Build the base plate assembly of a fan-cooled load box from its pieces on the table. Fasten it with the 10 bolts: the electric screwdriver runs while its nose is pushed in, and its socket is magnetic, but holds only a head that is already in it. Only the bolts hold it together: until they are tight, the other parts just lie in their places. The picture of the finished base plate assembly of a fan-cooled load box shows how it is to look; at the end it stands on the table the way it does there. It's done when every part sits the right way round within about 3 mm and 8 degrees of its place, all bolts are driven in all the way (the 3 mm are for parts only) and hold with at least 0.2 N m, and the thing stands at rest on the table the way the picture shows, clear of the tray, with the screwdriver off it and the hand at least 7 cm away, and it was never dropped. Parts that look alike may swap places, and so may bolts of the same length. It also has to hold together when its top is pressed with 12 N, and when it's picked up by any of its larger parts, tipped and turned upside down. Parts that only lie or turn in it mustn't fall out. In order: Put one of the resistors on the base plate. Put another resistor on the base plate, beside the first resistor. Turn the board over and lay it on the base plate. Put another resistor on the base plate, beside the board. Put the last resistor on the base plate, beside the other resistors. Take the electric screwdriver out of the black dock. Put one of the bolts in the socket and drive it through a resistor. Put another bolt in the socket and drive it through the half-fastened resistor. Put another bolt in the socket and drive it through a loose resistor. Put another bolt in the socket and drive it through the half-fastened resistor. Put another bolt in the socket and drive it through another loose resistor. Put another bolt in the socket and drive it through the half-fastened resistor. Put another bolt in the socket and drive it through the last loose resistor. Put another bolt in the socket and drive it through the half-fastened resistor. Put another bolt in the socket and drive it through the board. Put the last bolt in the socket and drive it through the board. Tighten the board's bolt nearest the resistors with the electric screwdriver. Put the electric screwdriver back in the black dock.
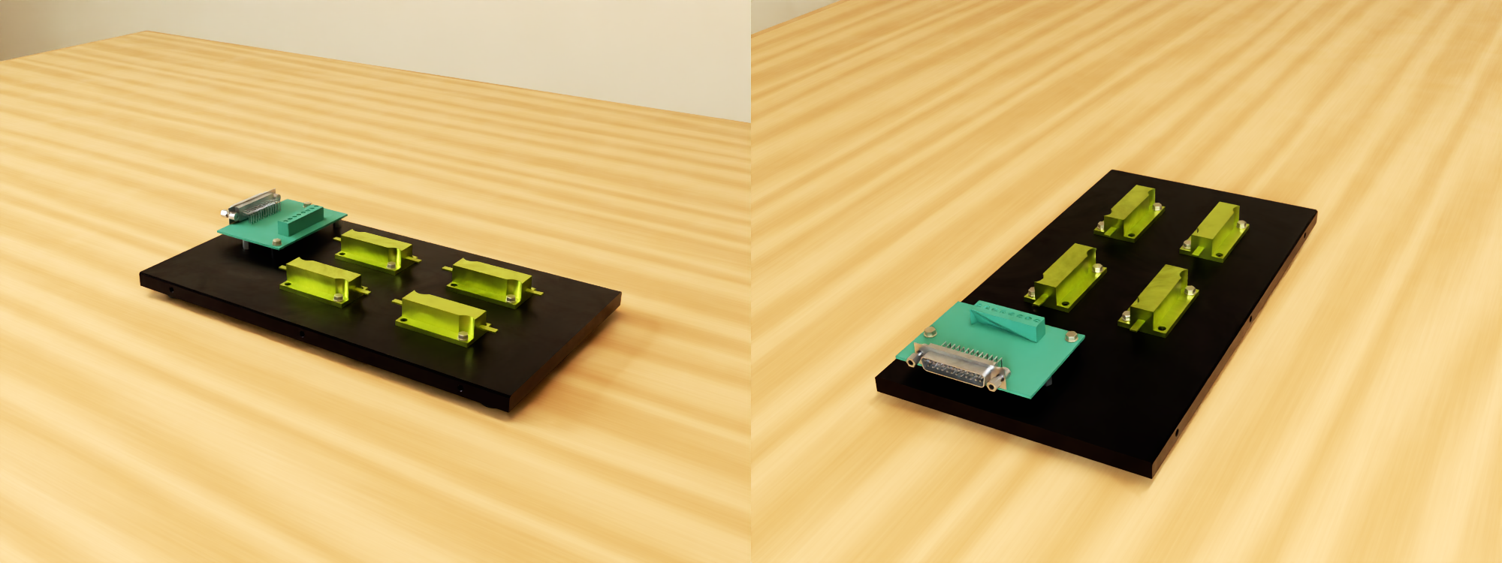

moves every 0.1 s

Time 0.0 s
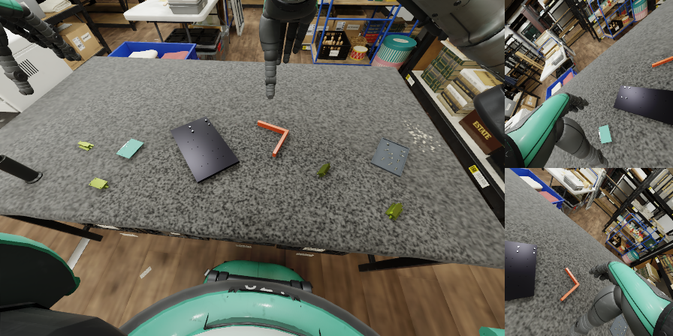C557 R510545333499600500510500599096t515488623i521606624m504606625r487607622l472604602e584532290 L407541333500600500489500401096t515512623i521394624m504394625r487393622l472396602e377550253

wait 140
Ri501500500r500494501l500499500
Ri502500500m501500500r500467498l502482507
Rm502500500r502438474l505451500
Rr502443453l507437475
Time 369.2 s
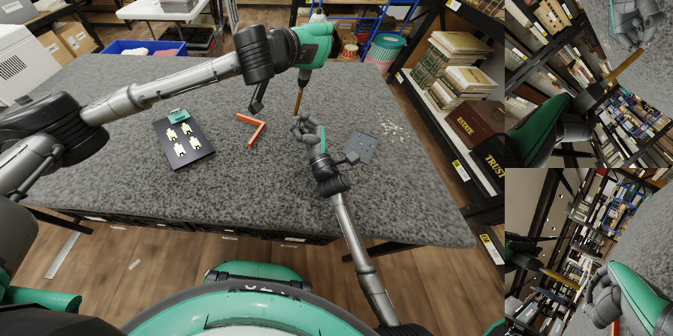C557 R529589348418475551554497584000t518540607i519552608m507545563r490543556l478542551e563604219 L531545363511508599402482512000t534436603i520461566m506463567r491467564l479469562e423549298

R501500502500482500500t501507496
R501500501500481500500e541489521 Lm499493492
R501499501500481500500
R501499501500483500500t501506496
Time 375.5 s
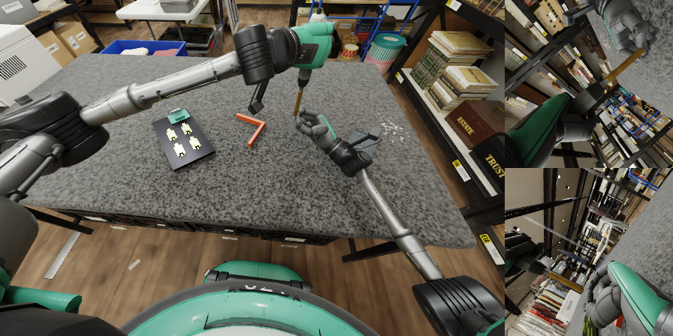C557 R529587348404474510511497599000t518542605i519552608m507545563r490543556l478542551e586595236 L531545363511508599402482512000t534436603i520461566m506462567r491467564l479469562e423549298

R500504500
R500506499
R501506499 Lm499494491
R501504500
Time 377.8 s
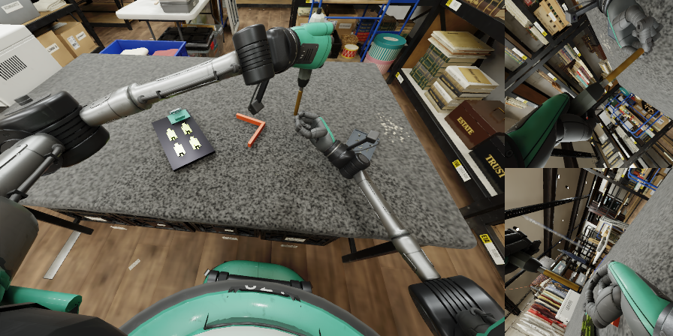C557 R529589348404474510511497599000t518542605i519552608m507545563r490543556l478542551e585596236 L531545363511508599402482512000t534436603i520461567m505463567r491467563l479469561e423549298

hold
Ll499492486
hold
hold
hold
Lr499493488
hold
hold
Lm500493492
hold
hold
Li501492490
hold
hold
hold
hold
hold
hold
hold
hold
hold
Ll500492487
hold
Li501492491m500494491
hold
hold
hold
hold
Ll499492487
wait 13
Lr498493488
hold
hold
hold
Lm499493492
Lr499493488
hold
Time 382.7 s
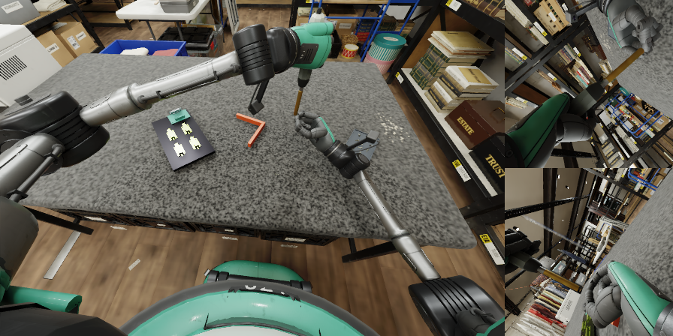C557 R529589348404474510511497599000t518542605i519552608m507545563r490543556l478542551e585596236 L531545363511508599402482512000t534436603i520461567m505462567r491467564l479469562e423549298

hold
hold
Lr500493488
hold
Lm500493491
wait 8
Lr499493488
hold
hold
Lm500494491
R501499500t500505497i501494496m500500501r500500501 L499499500
R504500499t501512493i502488492m500500502l500499501 L495499500500499500500l499492486
R509501499t503518487i504482486 L488499500500498500500
R515503498501499498500t503519486i504481485m499500500 L479500501499497500500
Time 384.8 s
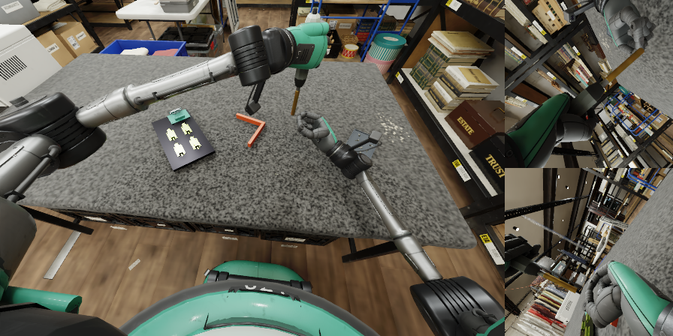C557 R532590348404474510511497599000t518543605i520551607m507545564r490543557l478541552e585596236 L528545363509507599402482510000t534436603i520461567m505463567r491467564l479469562e422550297

R520504497501499496500t503520486i504481485m500500499r499500499l500501500e506497498 L470500503499497500500
R520505495502497491500l500501499 L461501504499496500500
R516506493504496486500t503518487i504483486m500500499 L454501505500495500500
R509505492506494480500t502515491i503486490m499500500l501500500 L450502506500494500500e465495481
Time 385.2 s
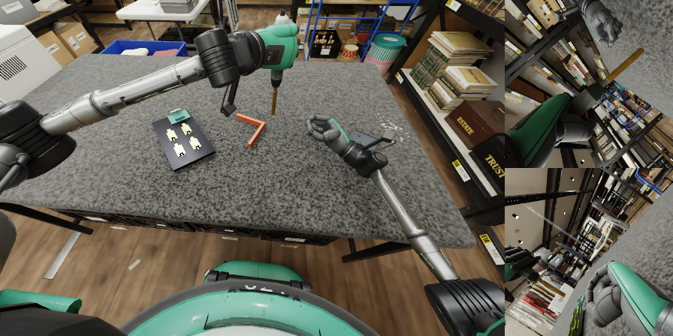C557 R539593345401489505506492600000t518543606i519551608m507545563r489543556l478542551e590594236 L511546365503507600402482505000t534436603i520461567m505463567r491467563l479469562e411549292

R502505492507492476500t502513492i503487491m499500500 L449502506499493500500
R498504492508491472500m500500501r500500501 L449501505499493500500
R496505493509491470500t502512492i503488491l500500501 L449500504499494500500
R495505493509491470500t502508494i502492494m500499503r500500502l501499502 L449498504500494500500i500492490
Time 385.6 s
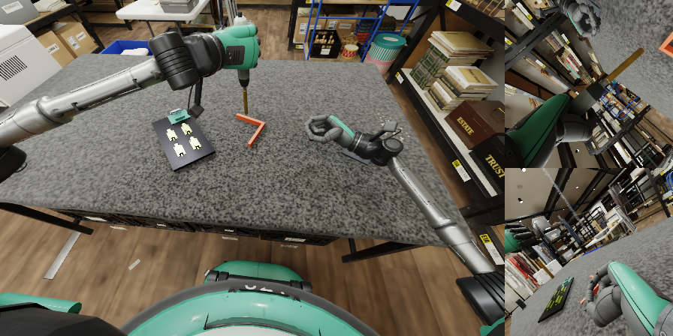C557 R538597342404527494489482598000t517543606i519551608m506545564r490543557l478542552e599586238 L491546367495508600402482496000t534436603i520461567m505463567r491467563l479469562e397547283

R495506492509491470500t501502498i501498498m500498504r500500504l501499503 L449497504500494500500
R494506492509491469500t500492500i499507499m500500506r500498507l501498506 L450498504500494500500
R493505491508491469500t500497500i500503500m500500505l500499504e521473511 L452500504499494500500
R492506491508491470500t500492501i499507500m500500503r500499504 L458501503499494500500
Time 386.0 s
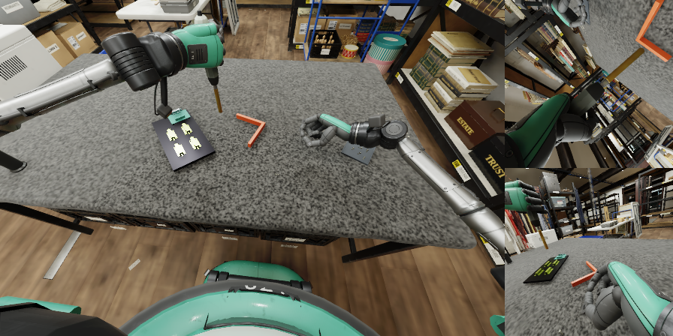C557 R536601339425565489468480593000t518539606i519555608m506544570r490541564l479540557e608577242 L470546369487508599402482488000t534436603i520461566m505463567r491467563l479469562e386543272

R492507491509491470500m500500502r500499503l500500502 L464501502499495500500i501492490
R491508490509490470500i499504500m500500502r500500502 L474501501
R491507490509491470500m500500502 L482500500500498500500
R491508490508491470500m500500502l500500501 L491499500500498500500m500493492
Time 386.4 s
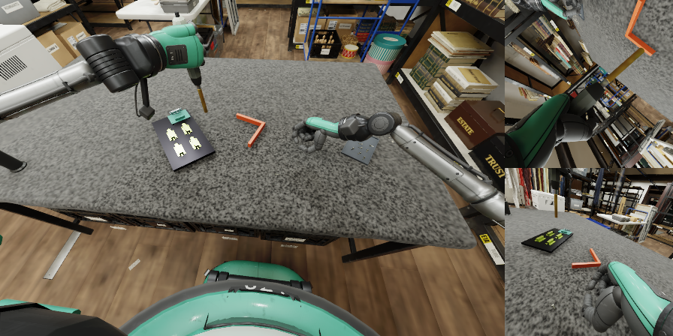C557 R534605335459591491450486585002t518534606i518559608m506543572r490540566l479540559e611570247 L460547369483507598403482484000t534436603i520461566m505463567r491467563l479469561e382541265

R492508491508491471500m500500502
R493507492508492474500
R495506493507494478500 Ll500492486
R496504494505495483500
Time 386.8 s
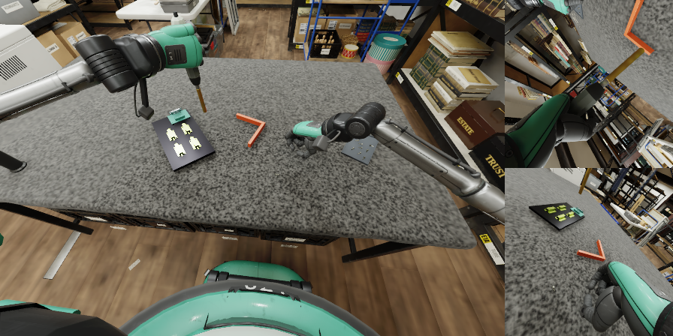C557 R533609332493600498439497579002t518534606i518560608m506543574r490541566l479540559e610568252 L460547369482507598403482484000t534436603i520461566m506462567r491467563l479469561e382541265

R498503496503496489500 Lr498493489
R499502498501498494500
hold
hold
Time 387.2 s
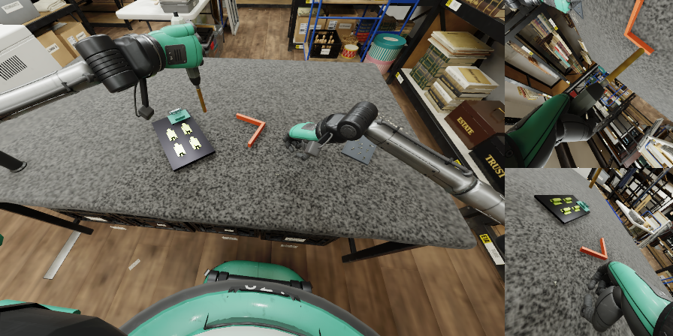C557 R533609332500600499436501577002t518534606i518560608m506543574r490541566l479540559e608568254 L460546369482507598403482484000t534436603i520461566m506462567r490467563l479469561e382541265

L500499499499500499500
Lr499492489l499492487
hold
Li501492491
hold
hold
Lr500493489
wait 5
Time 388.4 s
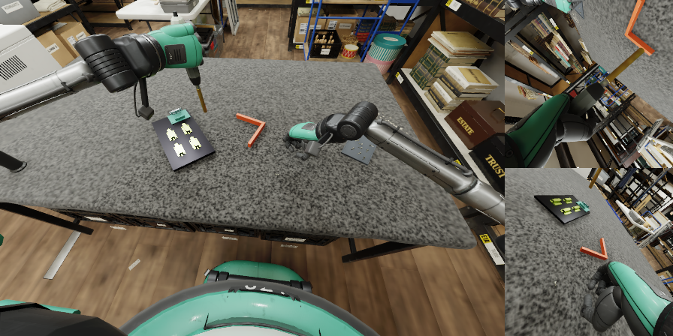C557 R533609332500600499436501577002t518534606i518560608m506543574r490541566l479540559e608568254 L460546369482508598403482484000t534436603i520461567m506462567r491467563l479469561e382541265

Lr499493488
hold
Lm500494491
hold
hold
hold
hold
Lm499493491
hold
hold
Ll500492487
hold
hold
hold
hold
Ll499492487
hold
hold
Lm500493492
hold
hold
hold
Lr498493489
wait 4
Lr499492489
hold
hold
Li501492490
Lm500494491r500493488
hold
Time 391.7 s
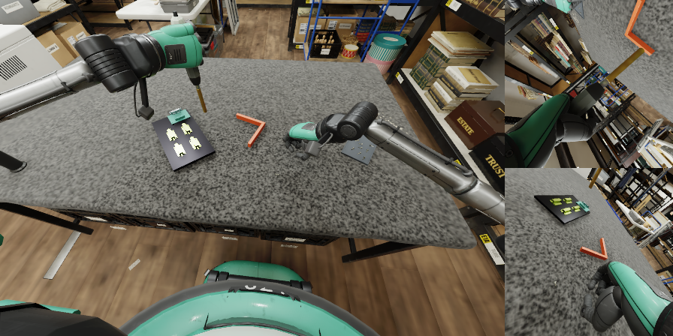C557 R533609332500600499436501577002t518534606i518560608m506543574r490541566l479540559e608568254 L460546369482508598403482484000t534436603i520461566m505462567r491467564l479469562e382541265

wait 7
Lr499493489
hold
hold
R500500499500501501500
R499501498500503502500
R498504497499507503500
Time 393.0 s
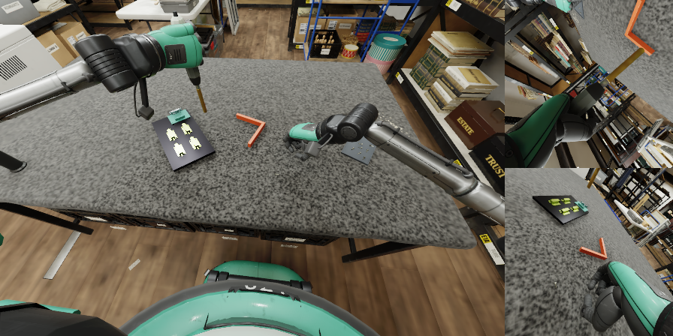C557 R532610331499600499439500579002t518534606i518560608m506543574r490541566l479540559e609568254 L460546369482508598403482484000t534436603i520461566m506463567r491467563l479469562e382541265

R496507495498512505500
R495510493498517507500t500501500i500499500
R494513491498522509500t500503499i500497499m500500499r500500499l500500499
R494515491497525510500t500506497i501495497m500500497r500500497l500500497
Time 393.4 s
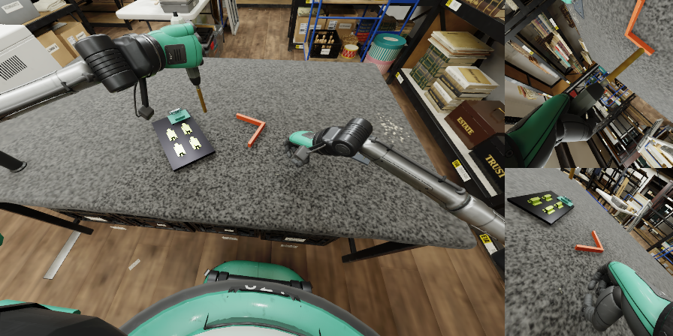C557 R530614328488599498461497592000t518536606i518558608m506543573r490541566l478540559e608572250 L460546369482508598403482484000t534436603i520461566m506463567r491467563l479469562e382541265

R493516491496526511500t499500500i500499500m500500501r501500500l500499500
R494516492497525511500t500498501i500501501r500500501l500500501
R494514493497523510500m500500502e493514487 Li500492491m500493492r498493489
R494512494498518508500
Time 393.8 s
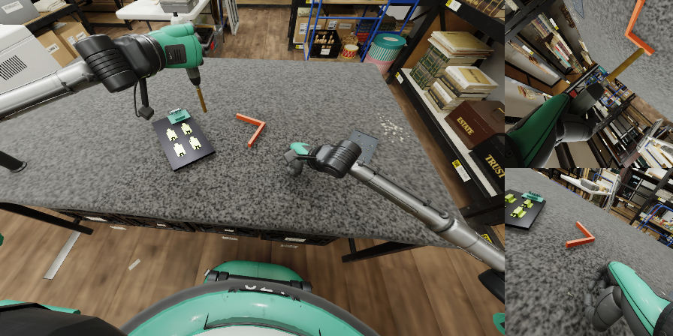C557 R527620326473596500494498600001t518535606i519558608m506543574r490541566l478539559e606579244 L460546369482508598403482484000t534436603i520461567m506462567r490467563l479469562e382541265

R496507496498513505500
R498505496499509503500
hold
R499501499
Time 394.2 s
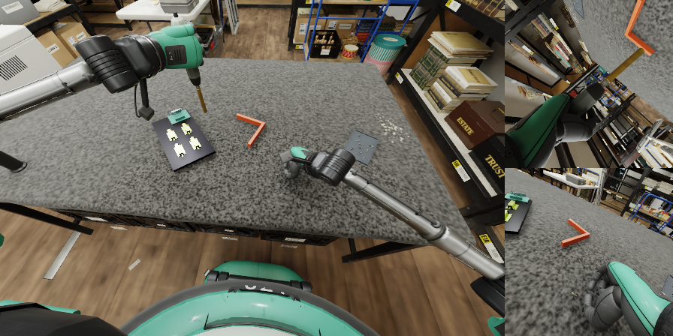C557 R526622325469595502504499600001t518535606i519558608m506543574r490541566l478539559e604582242 L460547369482508598403482484000t534436603i520461567m506462567r490467564l479469562e382541265

Lr499493488
hold
Li501492490
Lr500492489
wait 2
R499500500
R496501499
R492504498 Lm500494491
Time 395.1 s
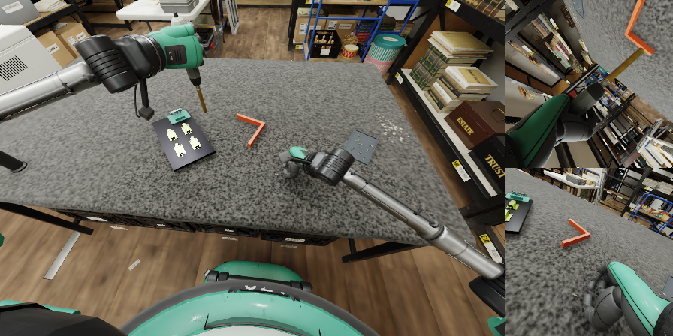C557 R525623325469595502504499600001t518535606i519558608m506543574r490541566l478539559e603582242 L460547369482508598403482484000t534436603i520461567m506462567r491467564l479469562e382541265

R489507497499500500500
R488509497 Lr499493488
R490510498
R494509499
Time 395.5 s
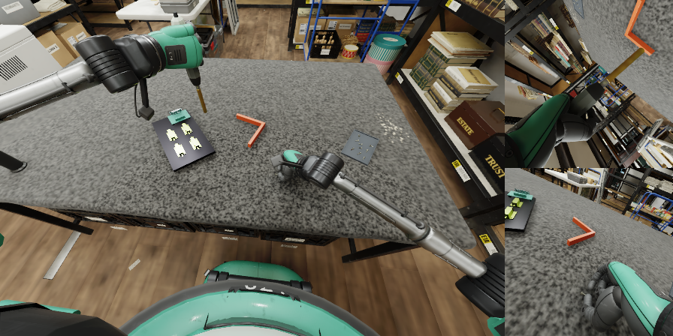C557 R521626324469595501504500600001t518535606i519558608m506543574r490541566l478539559e600585242 L460547369482508598403482484000t534436603i520461566m506462567r491467563l479469562e382541265

R498507500
R500505500 Lm499493491
hold
Li501492491
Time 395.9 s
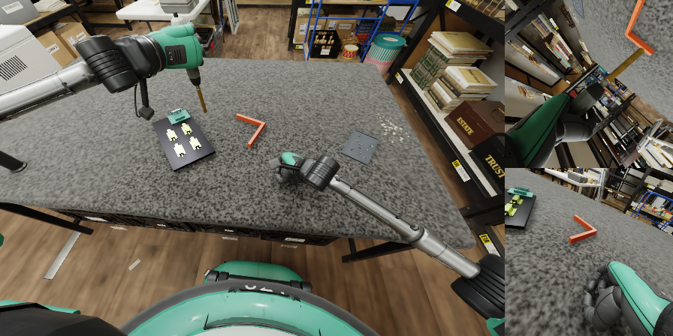C557 R520628324469595501504500600001t518535606i519558608m506543574r490541566l478539559e599586242 L460547369482508598403482484000t534436603i520461566m505462567r491467563l479469562e382541265

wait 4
R500500499
R499502499
hold
R500502500 Lm500493491
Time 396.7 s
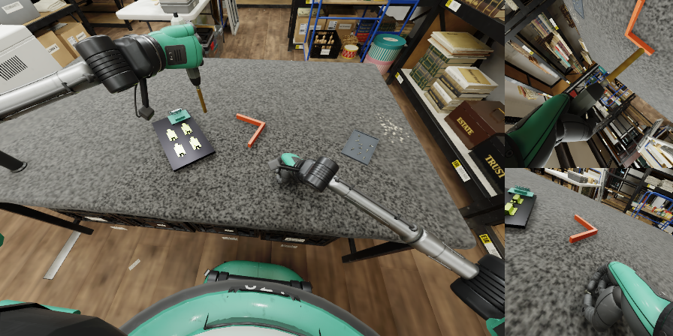C557 R520629324469595501504500600001t518535606i519558608m506543574r490541566l478539559e599586242 L460547369482508598403482484000t534436603i520461567m505462567r491467563l479469562e382541265

R500501500
R500502500t500502500i500498500
Rt500502499i500498499
Rt500505498i500496498m500500497r500500497l501500498
R500501499
Rm500500497l501500497
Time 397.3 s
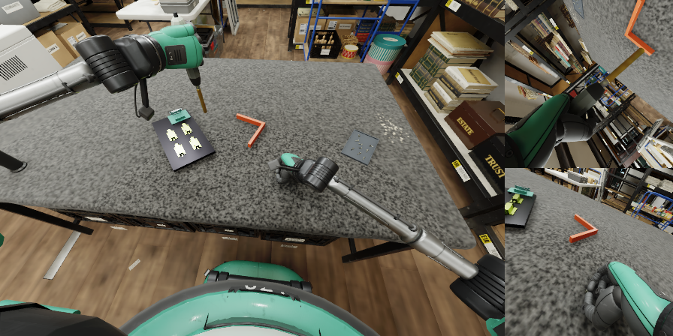C557 R520629324469595501504500600000t518539605i519555606m507543572r490541564l479540558e599586242 L460547369482508598403482484000t534436603i520461567m505462567r491467563l479469562e382541265

Rt500501500i500499500m500500497r500500497
Rm500500497l500500498 Lr498493489
R500500500t500501500i500499500m500500497r500500497l500500498
Rm500500497r500500497l500500498
